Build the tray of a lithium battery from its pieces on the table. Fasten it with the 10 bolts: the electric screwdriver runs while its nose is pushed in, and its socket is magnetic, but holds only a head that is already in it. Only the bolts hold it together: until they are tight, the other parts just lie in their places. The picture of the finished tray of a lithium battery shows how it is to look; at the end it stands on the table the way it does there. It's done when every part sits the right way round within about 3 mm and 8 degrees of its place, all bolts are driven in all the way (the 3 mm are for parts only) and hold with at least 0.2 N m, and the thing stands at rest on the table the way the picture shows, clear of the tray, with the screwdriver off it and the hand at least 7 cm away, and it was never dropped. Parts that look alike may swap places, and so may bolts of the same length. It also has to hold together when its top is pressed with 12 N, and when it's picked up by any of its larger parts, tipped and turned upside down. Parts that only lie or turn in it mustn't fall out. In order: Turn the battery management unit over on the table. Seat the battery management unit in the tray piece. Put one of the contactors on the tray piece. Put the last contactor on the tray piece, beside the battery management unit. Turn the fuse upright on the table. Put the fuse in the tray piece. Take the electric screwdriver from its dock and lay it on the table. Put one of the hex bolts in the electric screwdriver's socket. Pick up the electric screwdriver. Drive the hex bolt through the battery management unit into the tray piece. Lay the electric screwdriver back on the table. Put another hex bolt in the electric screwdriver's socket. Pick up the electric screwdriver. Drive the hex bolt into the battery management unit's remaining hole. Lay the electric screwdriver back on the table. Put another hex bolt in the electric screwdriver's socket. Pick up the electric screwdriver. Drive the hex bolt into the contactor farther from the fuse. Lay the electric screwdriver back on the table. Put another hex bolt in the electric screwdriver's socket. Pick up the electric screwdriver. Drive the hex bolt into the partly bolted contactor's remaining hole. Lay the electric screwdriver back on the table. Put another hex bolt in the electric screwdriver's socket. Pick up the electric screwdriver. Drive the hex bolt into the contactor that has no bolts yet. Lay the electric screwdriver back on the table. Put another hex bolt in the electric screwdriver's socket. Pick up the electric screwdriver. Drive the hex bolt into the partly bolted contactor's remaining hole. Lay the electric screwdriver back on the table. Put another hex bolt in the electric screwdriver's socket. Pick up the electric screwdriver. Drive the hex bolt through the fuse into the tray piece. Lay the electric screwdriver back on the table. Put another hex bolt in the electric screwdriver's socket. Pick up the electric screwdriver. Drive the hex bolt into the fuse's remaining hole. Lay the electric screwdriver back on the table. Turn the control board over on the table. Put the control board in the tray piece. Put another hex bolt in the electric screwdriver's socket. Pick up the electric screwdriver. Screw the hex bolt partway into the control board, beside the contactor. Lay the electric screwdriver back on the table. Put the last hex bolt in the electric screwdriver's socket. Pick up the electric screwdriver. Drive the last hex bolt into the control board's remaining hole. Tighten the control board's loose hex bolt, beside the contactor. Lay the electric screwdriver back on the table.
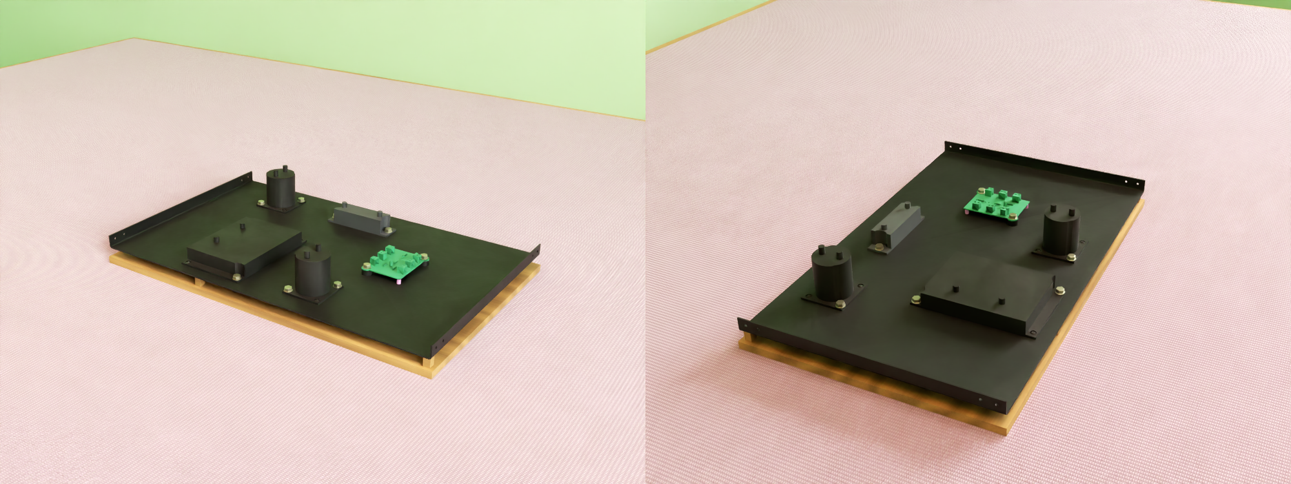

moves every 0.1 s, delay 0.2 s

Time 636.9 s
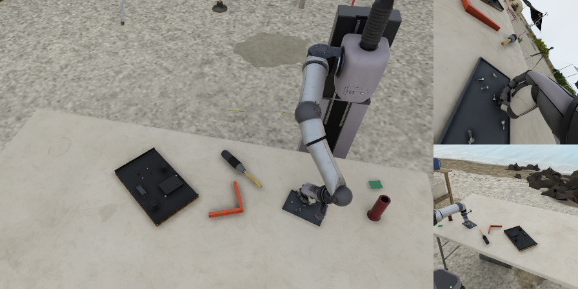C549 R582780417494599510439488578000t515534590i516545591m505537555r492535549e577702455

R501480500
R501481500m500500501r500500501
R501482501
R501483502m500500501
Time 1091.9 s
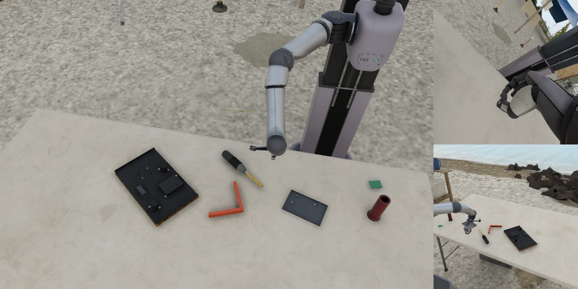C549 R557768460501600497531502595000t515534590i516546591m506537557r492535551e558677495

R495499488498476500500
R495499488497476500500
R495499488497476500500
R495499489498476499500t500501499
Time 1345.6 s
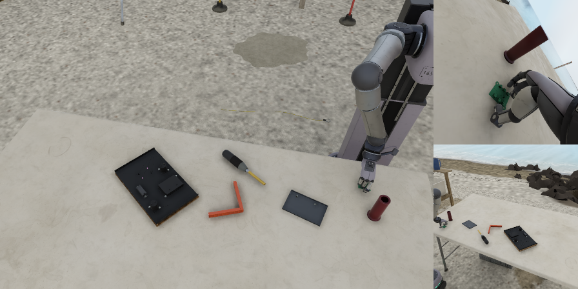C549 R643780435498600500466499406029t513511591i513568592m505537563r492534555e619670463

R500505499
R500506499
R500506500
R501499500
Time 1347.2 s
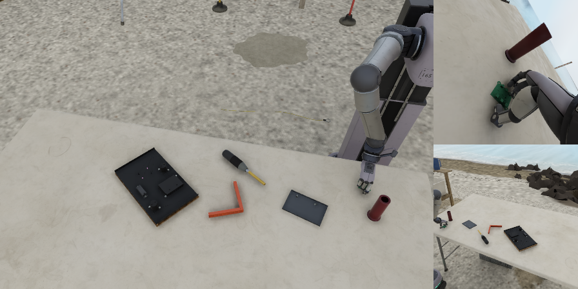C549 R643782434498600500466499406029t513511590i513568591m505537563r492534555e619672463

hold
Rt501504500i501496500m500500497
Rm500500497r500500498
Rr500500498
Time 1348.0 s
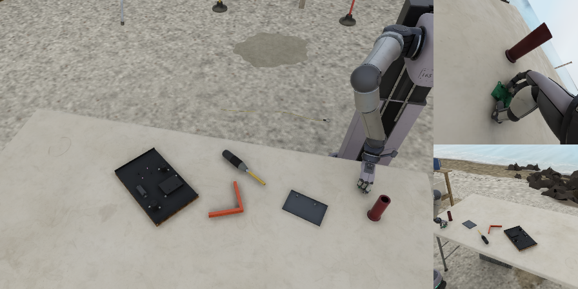C549 R643782434498600500466499406020t514517590i514563590m505537556r492534550e619672463

Rt500502500i500497500
Rt500503500
Ri500497500
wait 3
Rt501503500
hold
hold
Ri500497500
hold
R500499501t500502500
R500496501m500500501
R500491501i500498500r500500501
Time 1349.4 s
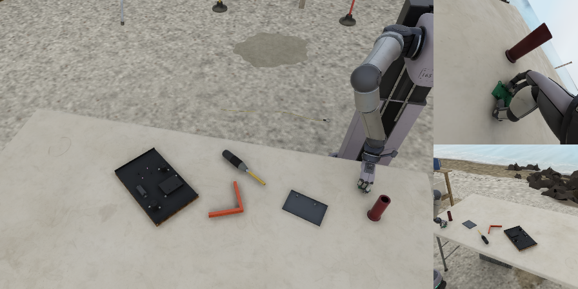C549 R643782434498600500467499406017t514519591i514561591m505537555r492535549e619672463

R501481501t500501499
R501471500m500500501
R501466500m500500501r500500501
R502466500t500502499i500498499
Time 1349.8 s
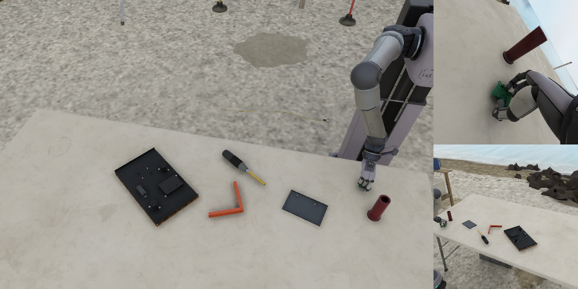C549 R643777434498600500466499406017t514519590i514560591m505537556r492535550e618667464

R502471500m500500501
R502479500
R501487500t500502500
hold
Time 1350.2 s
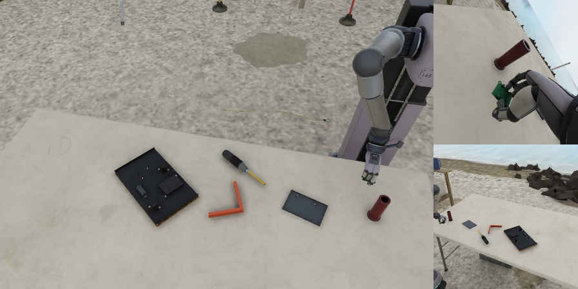C549 R643767434499600500466499406017t514519590i514560591m505537557r492535551e618657466

hold
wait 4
R501499500r500499501
R501495501
R501490501
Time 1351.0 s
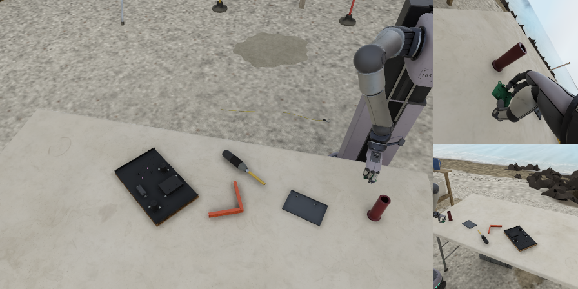C549 R643765434499600500466499406017t514519590i514560591m505537558r492535551e618656466

R501480501
R501472501e498476513
R502471501
R502477502
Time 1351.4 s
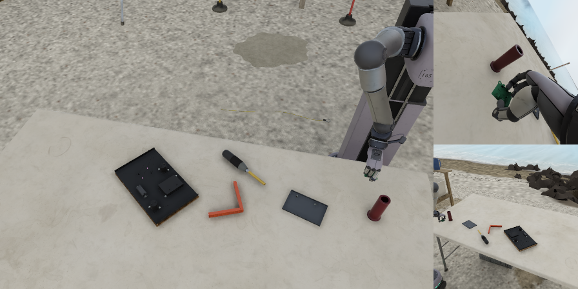C549 R643760434498600500467499406017t514519590i514560591m505537558r492534552e618651469

R502486501
hold
hold
hold
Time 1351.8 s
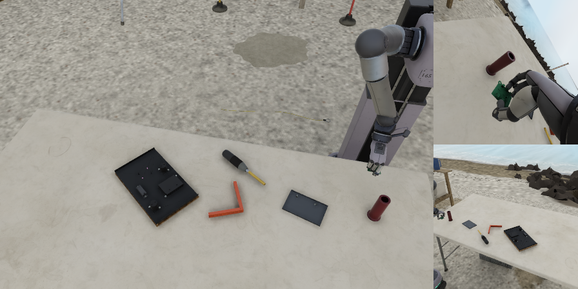C549 R643754435499600500466499406017t514519590i514560591m505537558r492534552e618645472

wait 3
R501499500 B500498500
B501494500
B502487500
B503480500
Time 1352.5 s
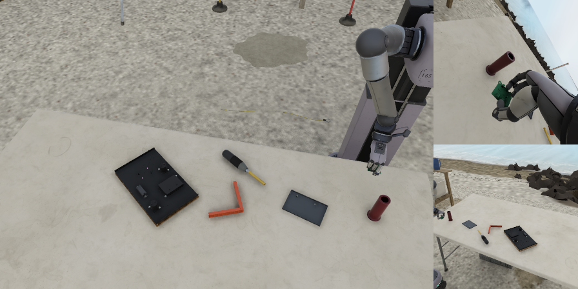C549 R643754435498600500466499406017t514519590i514560591m505537558r492534552e617645472

B504473500
B504466501
B505460501
B506455500
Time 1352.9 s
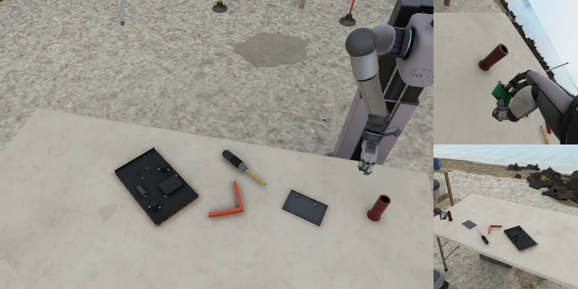C549 R631754436498600500467499406017t514519590i514560591m505537558r492534552e606645473

B507449500
B508444501
B508441501
B508438500
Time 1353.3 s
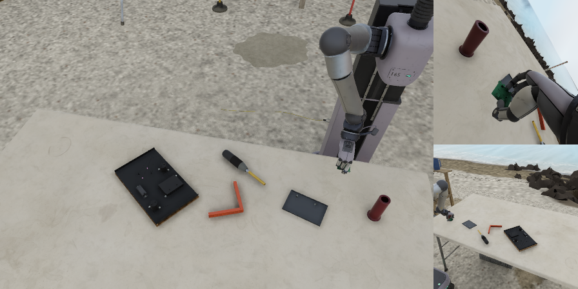C549 R609754437498600500467499406017t514519590i514560591m505537558r492534552e584645474

R501499501 B509434500
B510432501
B510430501
B509429501
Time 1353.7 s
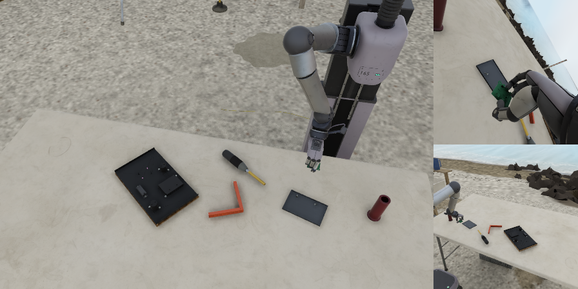C549 R584754440498600500467499406017t514519590i514560591m505537558r492534552e562645476

B509429501
B510430500
B510431500
B509433501
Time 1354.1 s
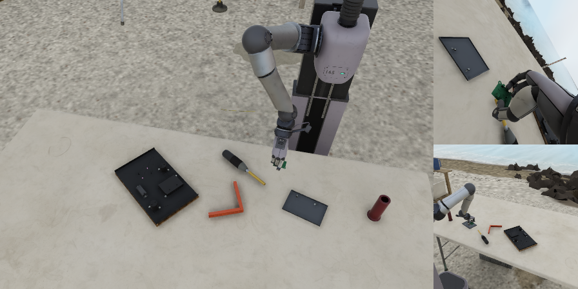C549 R553754442499600500467499406017t514519590i514560591m505537558r492534552e531645479

B509435501
B508439501
B508443500
R502499500500500500500 B507447500
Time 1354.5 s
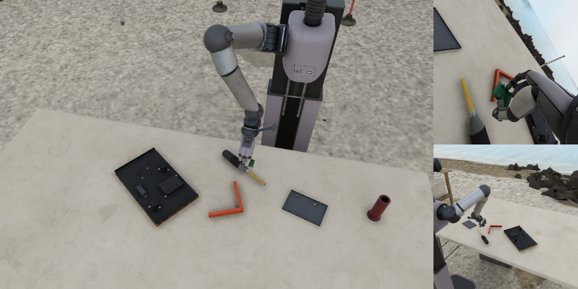C549 R520754445499600500467499406017t514519590i514560591m505537558r492534552e495645481

B507451501
B506457501
B505463500
B504470500
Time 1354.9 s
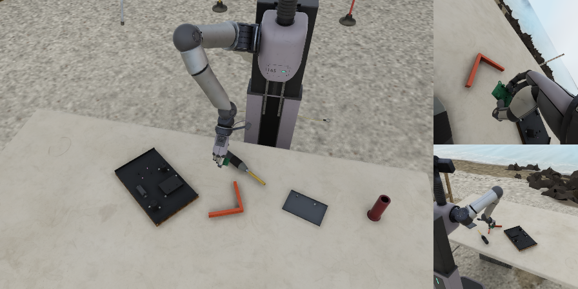C549 R498754446499600500467500405017t514519590i514560591m505537558r492534552e473645483

B503476500
B502483500
B501489500
hold
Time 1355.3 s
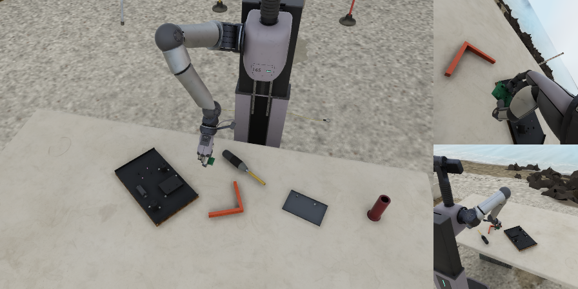C549 R487754447499600500467500405017t514519590i514560591m505537558r492534552e462645484

hold
hold
hold
hold
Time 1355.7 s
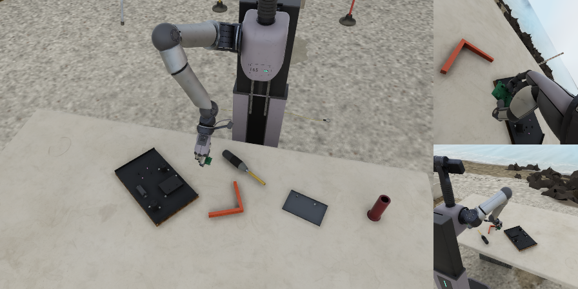C549 R487754448499600500467499405017t514519590i514560591m505537558r492534552e461645484

hold
hold
hold
hold
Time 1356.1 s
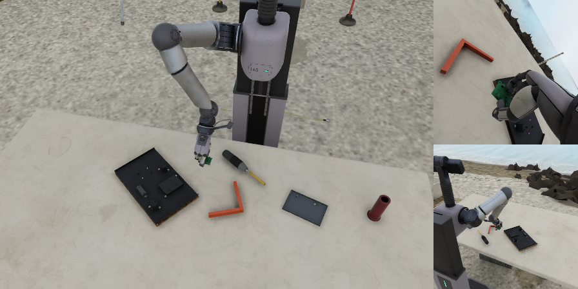C549 R486754448499600500467499405017t514519590i514560591m505537558r492534552e461645484

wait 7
R499499500500502500500
R497499500500504500500
R495499500500506500500
R492499501500509500500
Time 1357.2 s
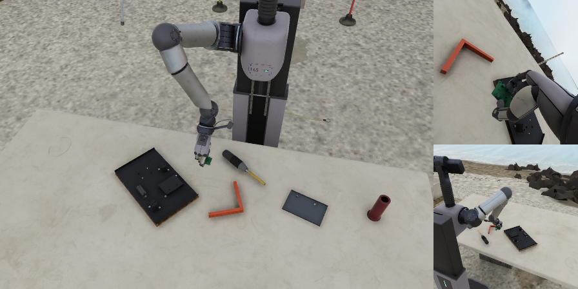C549 R486754448499600500466500406017t514519590i514560591m505537558r492534552e461645484

R490499501500512500500
R486499501500514501500
R483499501500517501500
R480499501500520501500
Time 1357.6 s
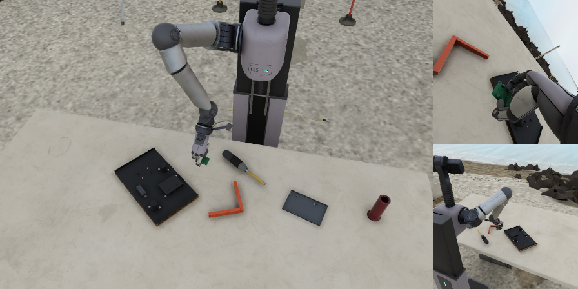C549 R483754448499600500456500410017t514519590i514560591m505537558r492534552e460645485

R479499501500522500500
R479499501500523500500
R478499501500523500500
R478499501500523500500
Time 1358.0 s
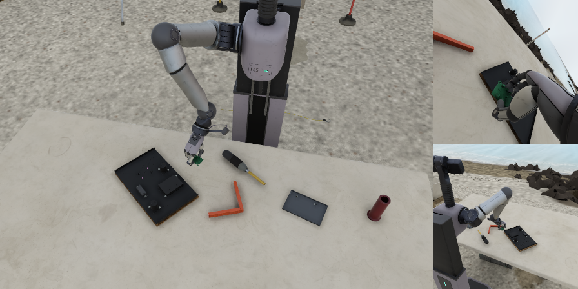C549 R476753448499600500436499423017t514519590i514560591m505537558r492534552e460645485

R477500502500524500500e495504503
R478500502500524501500
R478499503500524501500
R479499502500523501500
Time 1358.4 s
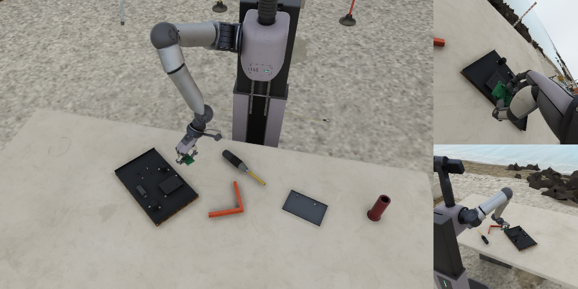C549 R468754449499600501417500444017t514519590i514560591m505537558r492534552e458646486

R478499501500523500500
R478500502500524500500
R478501502500524500500
R478501502500524500500
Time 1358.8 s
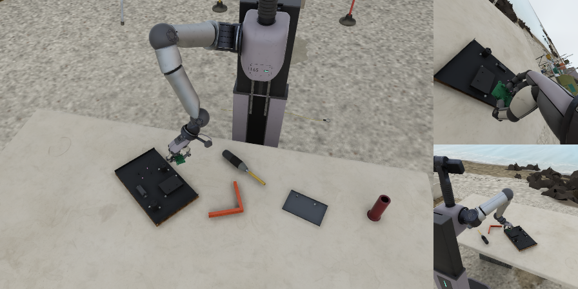C549 R461754449499600501405499470017t514519590i514560591m505537558r492534552e457647487

R478500502500523500500
R478499502500523500500
R478498501500523501500
R478499501501524501500
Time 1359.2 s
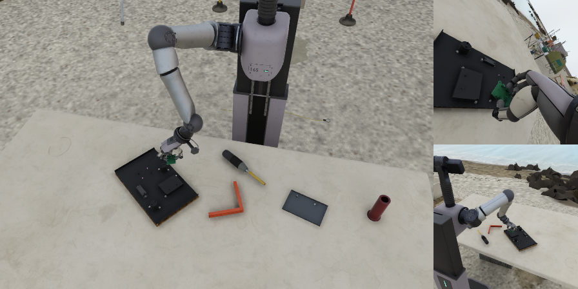C549 R454754450500600501400500494017t514519590i514560591m505537558r492534552e456648487

R478499500501524500500
R478499501500523500500
R477499501500523500500
R478500502500523501500
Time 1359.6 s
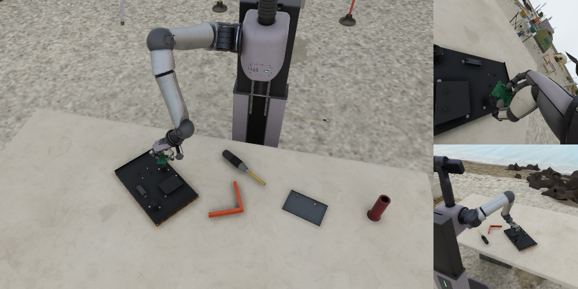C549 R446754450500600502404500526017t514519590i514560591m505537558r492534552e455651487

R478500501500523501500
R480501501500522500500
R481505501500521500500
R483506501500520500500
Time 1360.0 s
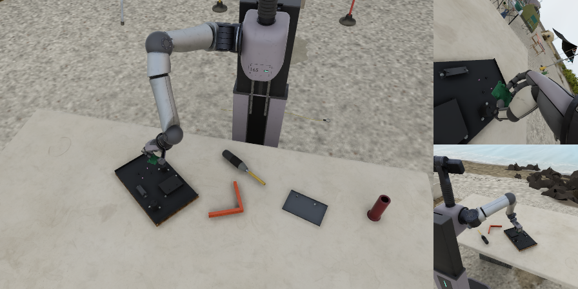C549 R438754450500600502414499552017t514519590i514560591m505537558r492534552e453655487

R483506501500519500500
R485506501500517500500
R488508501500513501500
R492512501500509501500
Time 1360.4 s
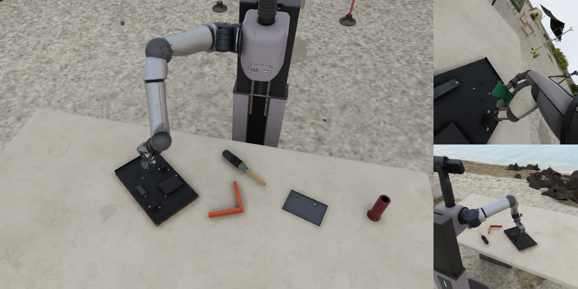C549 R432756450501600502429499571017t514519590i514560591m505537558r492534552e453661486

R496516501
R499516500
R501512500499500500500
R501507501
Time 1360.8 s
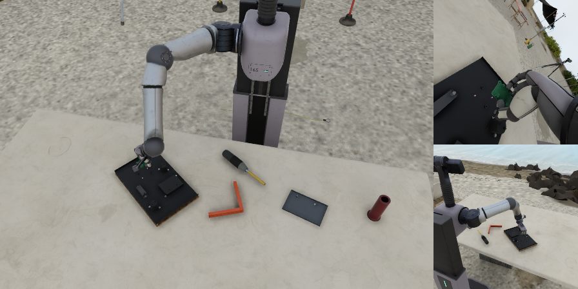C549 R429761450500600502437499578017t514519590i514560591m505537558r492534552e453666484

R501503501
hold
hold
hold
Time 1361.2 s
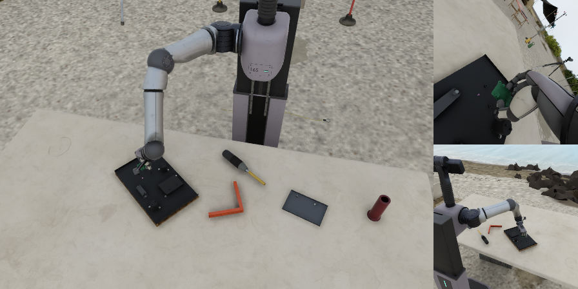C549 R429764450501600501437499578017t514519590i514560591m505537558r492534552e454668484

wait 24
R501500501
R500505502
R498511502500501500500
R497520502
R496525501500501500500
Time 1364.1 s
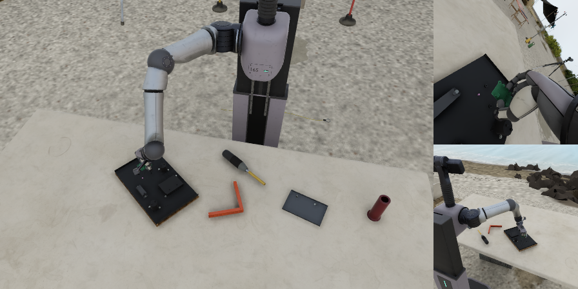C549 R428765450501600501437499578017t514519590i514560591m505537558r492534552e454669483

R496523501500501500500
R497516500
R499508500
hold
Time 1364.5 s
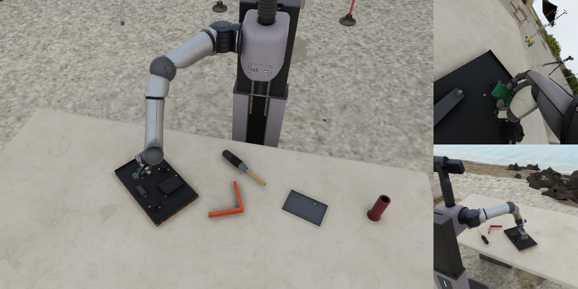C549 R427773450501600502438499578017t514519590i514560591m505537558r492534552e455676482

R501500501
hold
hold
hold
hold
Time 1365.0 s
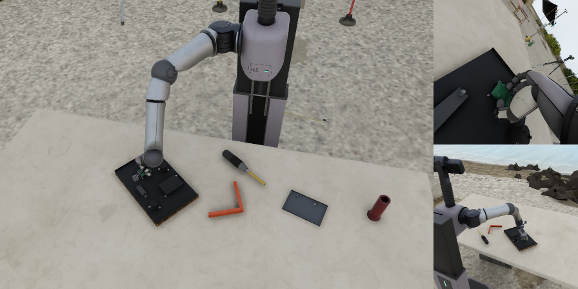C549 R427775450501600501438500579017t514519590i514560591m505537558r492534552e455677481

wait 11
R501500501
R501502501
R502504501
R502505500
R501504500
hold
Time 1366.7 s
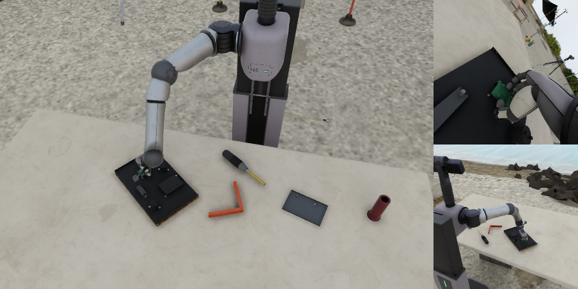C549 R427776450501600501438500579017t514519590i514560591m505537558r492534552e456678481

hold
hold
hold
hold
R501499501
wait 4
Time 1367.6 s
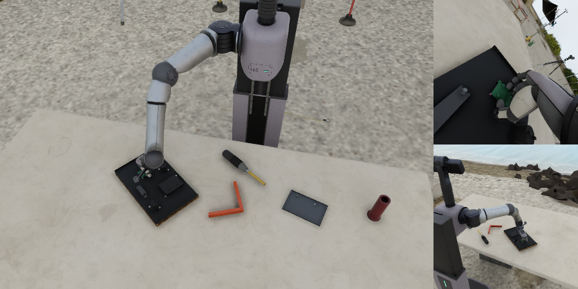C549 R427777451501600501438500579017t514519590i514560591m505537558r492534552e456679481

R501499501
R501500501
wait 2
R502500500
R502501500
R502502500
hold
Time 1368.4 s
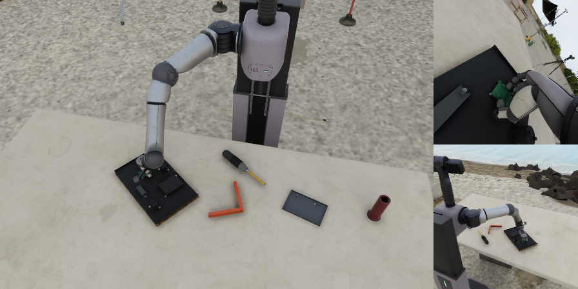C549 R427777451501600501438499579017t514519590i514560591m505537558r492534552e456679481

R501501501
R501499501
hold
hold
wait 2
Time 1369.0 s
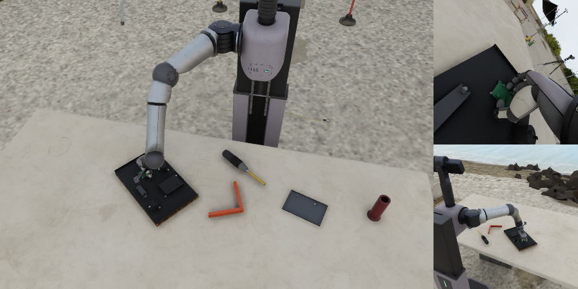C549 R427778451501600501438500579017t514519590i514560591m505537558r492534552e456679481

hold
hold
hold
R501498501
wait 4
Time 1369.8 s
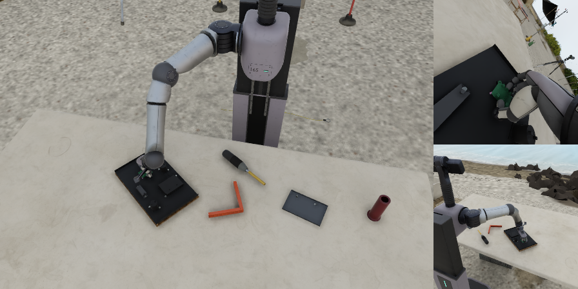C549 R427777451501600501438500579017t514519590i514560591m505537558r492534552e456679481

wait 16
R501499500
R500499499
R500499499500499500500
R501499499
hold
hold
hold
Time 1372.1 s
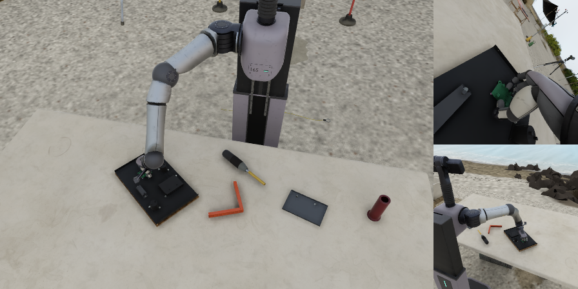C549 R427777450501600501438500578017t513519590i514560591m505537558r492534552e456679481

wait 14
R500499501
hold
hold
hold
hold
hold
hold
